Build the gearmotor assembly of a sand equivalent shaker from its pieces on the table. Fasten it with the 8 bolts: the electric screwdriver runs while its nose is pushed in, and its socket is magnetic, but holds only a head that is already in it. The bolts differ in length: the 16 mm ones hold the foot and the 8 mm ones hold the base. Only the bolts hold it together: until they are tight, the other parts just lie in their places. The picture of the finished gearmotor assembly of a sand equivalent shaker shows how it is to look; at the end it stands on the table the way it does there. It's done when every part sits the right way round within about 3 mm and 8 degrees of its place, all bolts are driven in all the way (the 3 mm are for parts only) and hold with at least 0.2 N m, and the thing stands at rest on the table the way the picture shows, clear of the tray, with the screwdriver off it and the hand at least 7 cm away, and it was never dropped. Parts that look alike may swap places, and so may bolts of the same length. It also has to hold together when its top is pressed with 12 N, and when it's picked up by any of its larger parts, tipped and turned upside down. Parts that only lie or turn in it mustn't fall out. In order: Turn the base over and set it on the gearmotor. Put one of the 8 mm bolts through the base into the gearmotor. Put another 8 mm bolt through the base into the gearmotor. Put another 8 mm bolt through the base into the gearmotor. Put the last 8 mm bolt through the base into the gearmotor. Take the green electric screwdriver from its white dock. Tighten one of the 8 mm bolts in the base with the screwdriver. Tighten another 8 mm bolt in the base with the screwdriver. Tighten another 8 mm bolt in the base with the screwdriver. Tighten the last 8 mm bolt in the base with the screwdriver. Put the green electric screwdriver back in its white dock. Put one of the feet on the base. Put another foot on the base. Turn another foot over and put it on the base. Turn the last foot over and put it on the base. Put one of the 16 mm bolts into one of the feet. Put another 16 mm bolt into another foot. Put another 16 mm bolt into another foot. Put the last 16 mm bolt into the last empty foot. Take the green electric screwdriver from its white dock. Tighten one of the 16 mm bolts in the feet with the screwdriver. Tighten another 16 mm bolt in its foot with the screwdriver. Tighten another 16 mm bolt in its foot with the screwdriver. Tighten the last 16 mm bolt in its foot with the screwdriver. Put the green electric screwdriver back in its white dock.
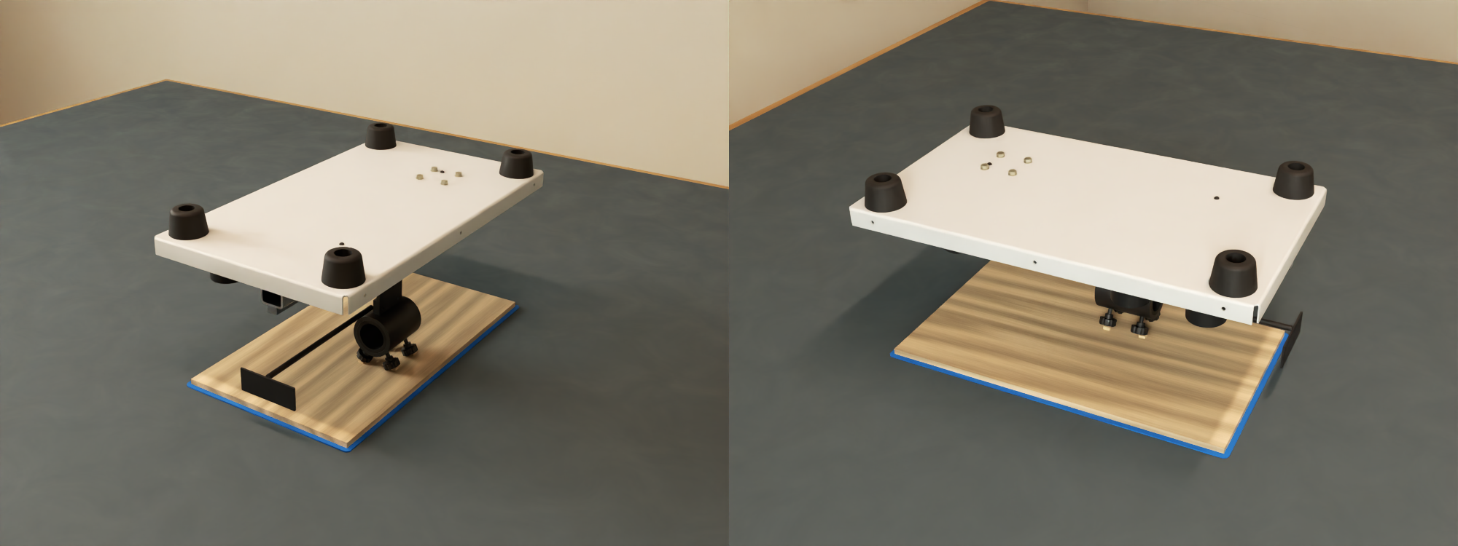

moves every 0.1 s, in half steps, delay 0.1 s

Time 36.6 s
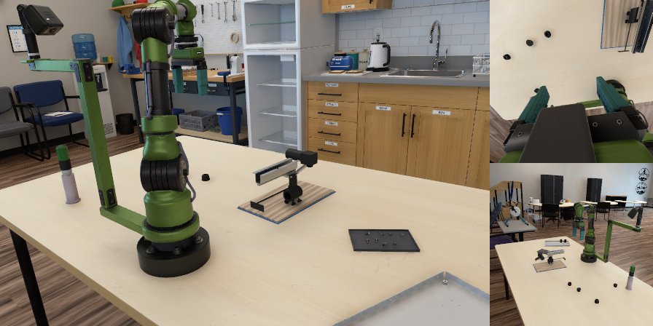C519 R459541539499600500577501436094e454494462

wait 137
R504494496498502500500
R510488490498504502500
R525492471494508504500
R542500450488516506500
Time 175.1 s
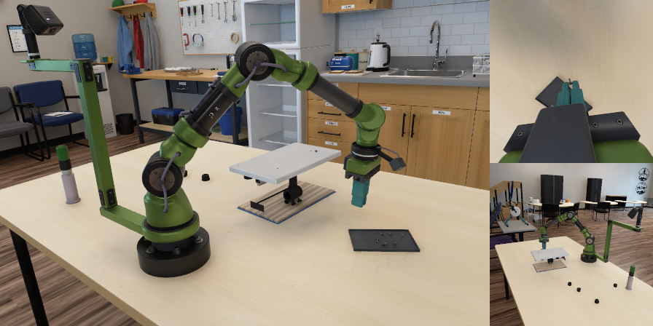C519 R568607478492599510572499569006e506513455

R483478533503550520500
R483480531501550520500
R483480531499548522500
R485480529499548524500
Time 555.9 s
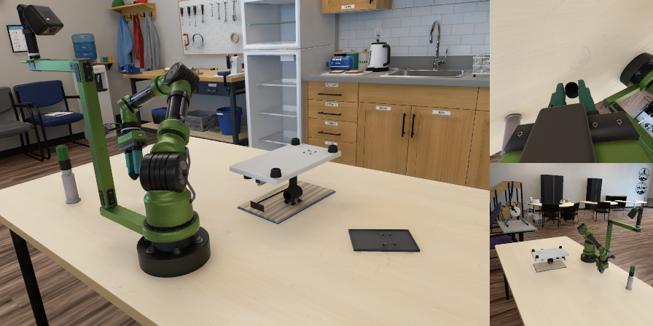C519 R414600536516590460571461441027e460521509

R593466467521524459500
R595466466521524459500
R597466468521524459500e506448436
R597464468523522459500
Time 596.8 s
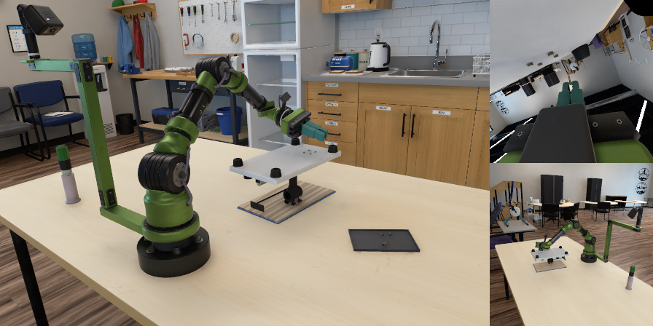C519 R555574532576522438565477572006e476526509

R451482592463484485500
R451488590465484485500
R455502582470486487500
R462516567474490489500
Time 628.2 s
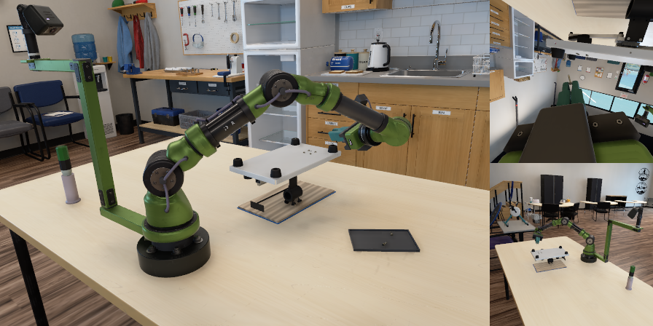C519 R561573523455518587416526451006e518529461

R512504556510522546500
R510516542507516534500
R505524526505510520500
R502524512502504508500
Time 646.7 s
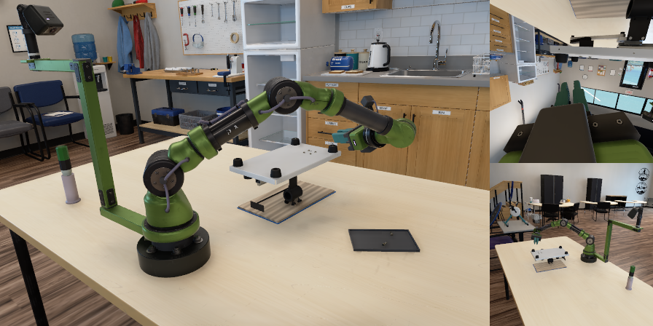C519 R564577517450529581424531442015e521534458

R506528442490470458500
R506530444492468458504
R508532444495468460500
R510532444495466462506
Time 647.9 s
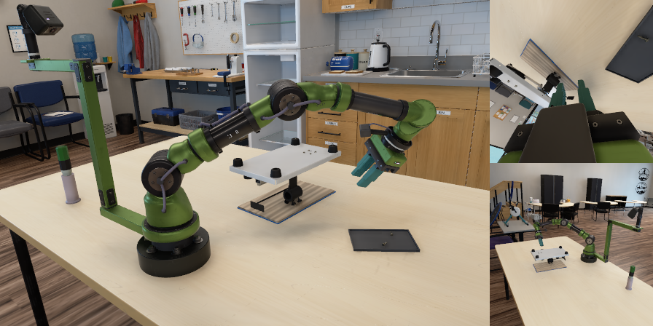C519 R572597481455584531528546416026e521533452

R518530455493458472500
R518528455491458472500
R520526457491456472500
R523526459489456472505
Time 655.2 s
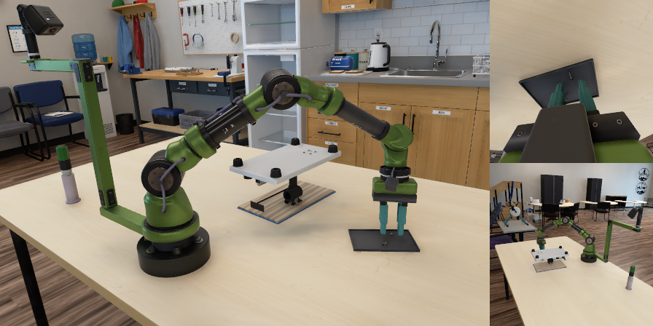C519 R585620458497599486598500481025e518528451

R500510500
R500510502500500500497
R500508500
R500508500500500500497
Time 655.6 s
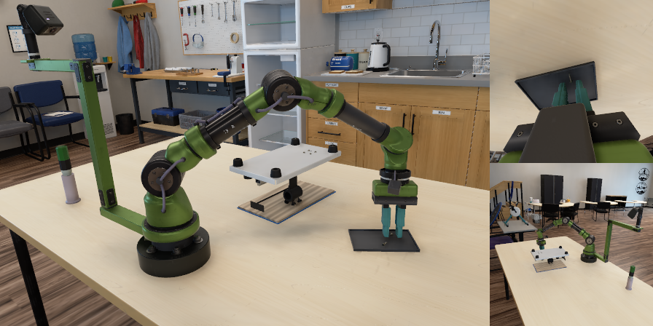C519 R586622458497599486599500483019e519529451

R500506500
R502504500500500500497
hold
R500502500500500500497
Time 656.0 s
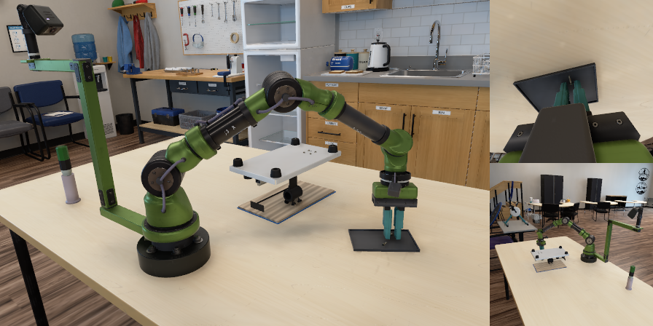C519 R586623458497599486599500483013e519530451

hold
R498502500500500500497
hold
hold
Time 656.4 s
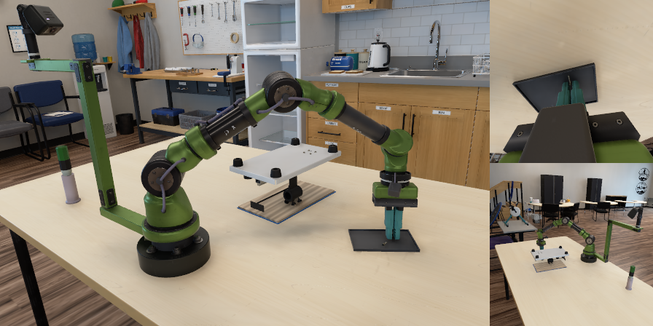C519 R586623458498599486599500483006e519529451

R500502500
R500502500500500500497
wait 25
R500500500
R500490500
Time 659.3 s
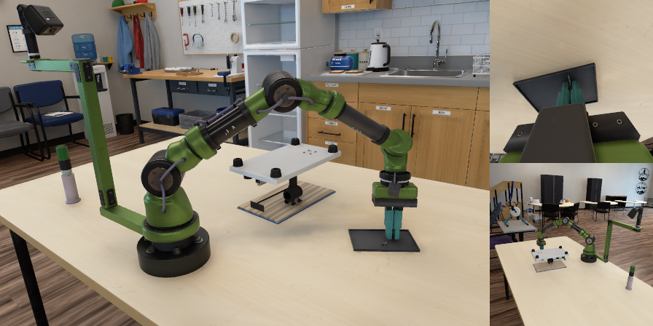C519 R586623458498599486599500483006e519529451

R498474500498500498500
R492452504494496494500
R482436511488492488500
R465432521475486479500
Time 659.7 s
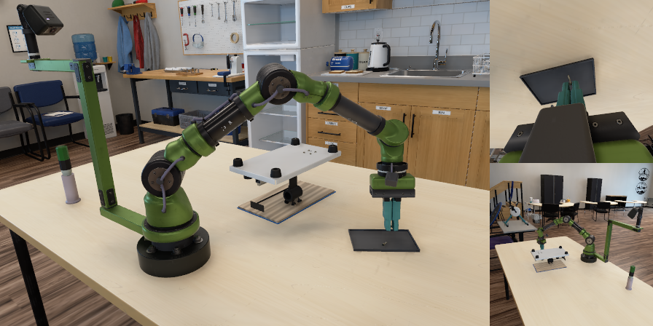C519 R584614459503598482599494486006e514522453

R451436528467482471500
R445444536463480467500
R443450540463480467500
R438452546463480469500
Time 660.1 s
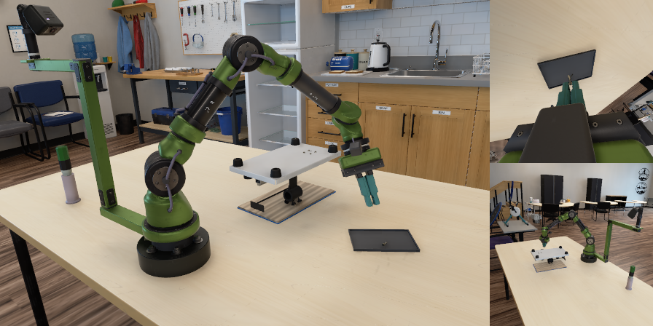C519 R572601467530586459595470505006e495507465

R434454552463480473500
R434454558465480475500
R434454560467482477500
R434456562471484479500
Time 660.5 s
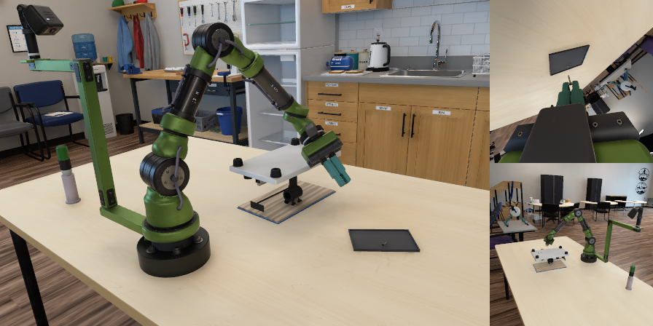C519 R557591479552565445585456529006e481502474

R432458563473482483500
R430460563475482485500
R428460563475482487500
R426460561474482489500
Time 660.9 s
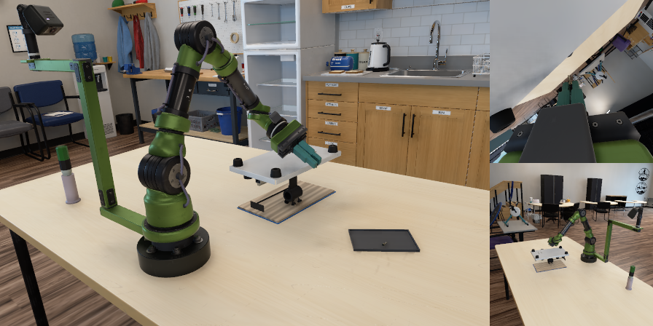C519 R542582493568547443574454550006e471501478

R422462555472482491500
R416466549470482493500
R412468545468482493500
R409472539464484493500e469508527
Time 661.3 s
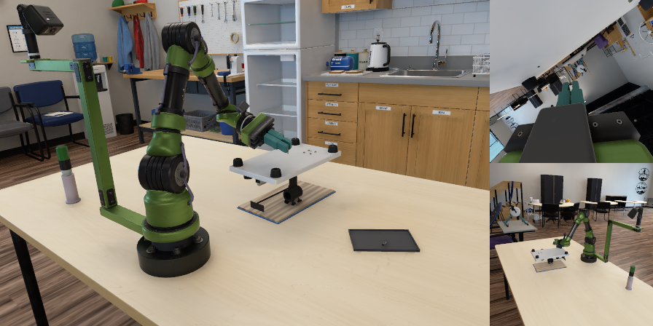C519 R523574504578529445562463569006e463501483

R407476535460484493500
R405484532456486496500
R407494527456488496500
R419508521462492495500
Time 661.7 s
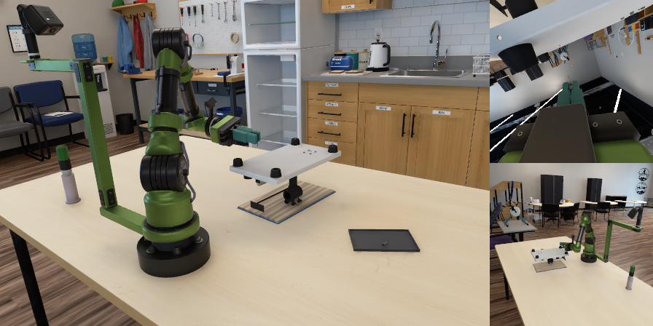C519 R502570511585509449552486584006e454505491

R436522514470496497500
R462530507480498499500
R482532503490498500500
R494526500496500500500
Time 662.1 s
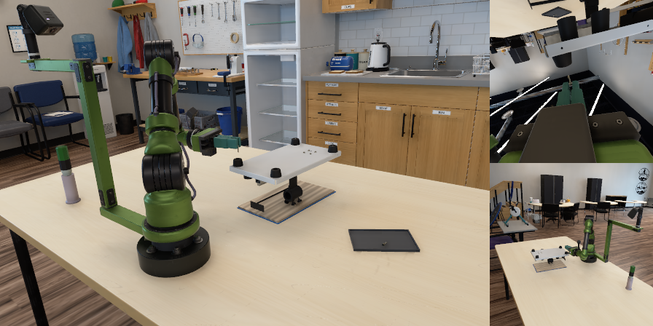C519 R492576513587499451549499587006e448511499

R500518500
hold
R500502500
hold
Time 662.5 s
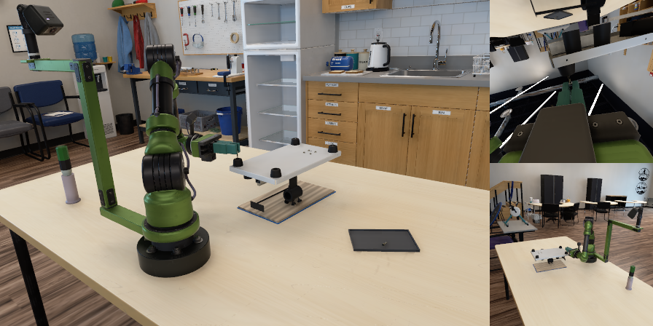C519 R492578513587499450550499587006e448512501

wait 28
R500502500
R500504500500500502500
R500506502
R500508500
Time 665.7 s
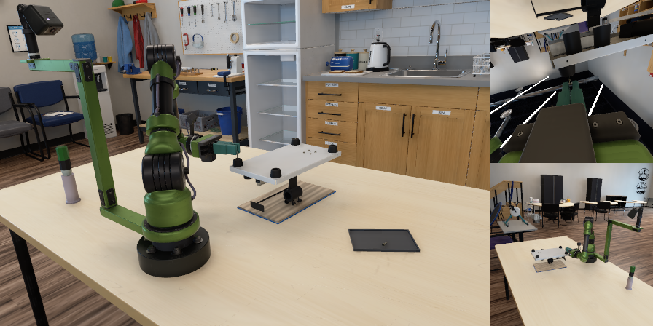C519 R492579513587500450550500587006e448513501

R500510500
R500510500
R500508500
R500506500
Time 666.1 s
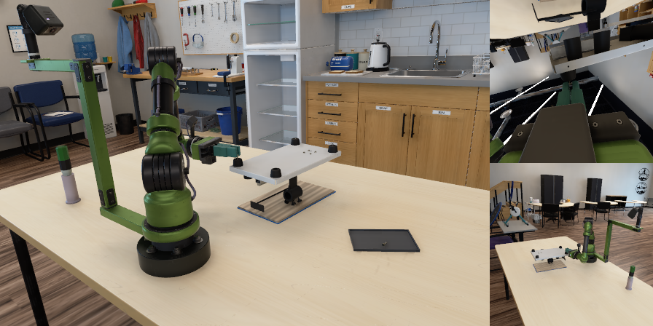C519 R492581513587500450550500587006e448514502

R500506500
R500506500
hold
hold
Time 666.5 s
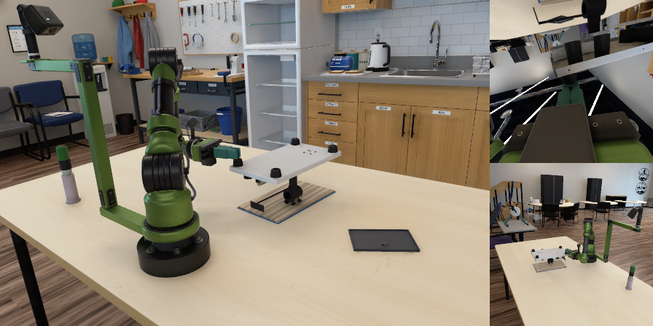C519 R492582513587500450550500587006e448514503

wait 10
R500502500500500500505
hold
hold
hold
hold
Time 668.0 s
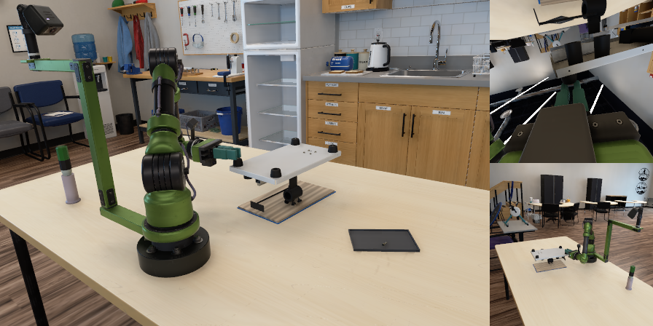C519 R492582513587500450550500587011e448515503

hold
hold
hold
hold
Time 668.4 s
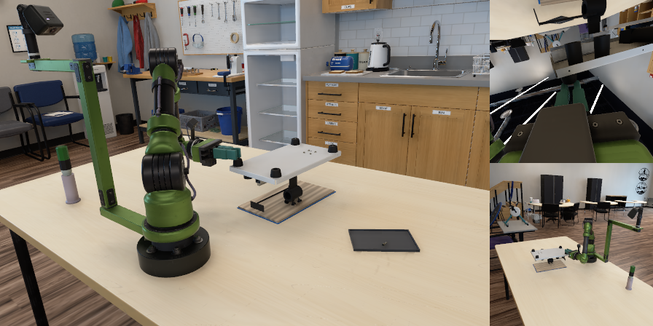C519 R492582513587500450550500587011e448515503

hold
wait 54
R500496500
R500486500
R506476498502500502500
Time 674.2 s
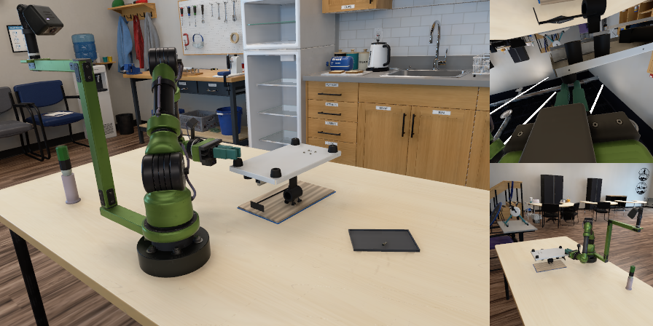C519 R492581513587500450550500587011e448514502

R522468491510504506500
R543468480520508509500
R565478468528514513500
R578488457535520515505
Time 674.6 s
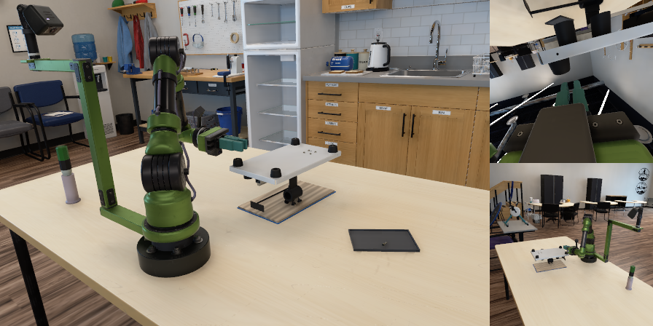C519 R504575508582516445557489581011e455506492

R584496453539524517500
R584504451537526517500
R580510447535528517500
R576514445533532517500
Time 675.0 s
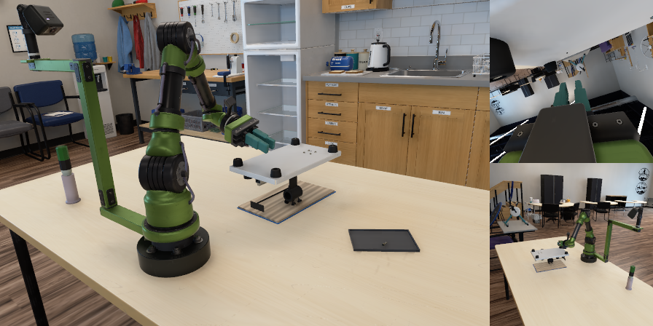C519 R520575498568539438572478565016e464499479

R574518445531534517500
R572522443527536515504
R568526441525536513500
R564532440525538513500e548508488
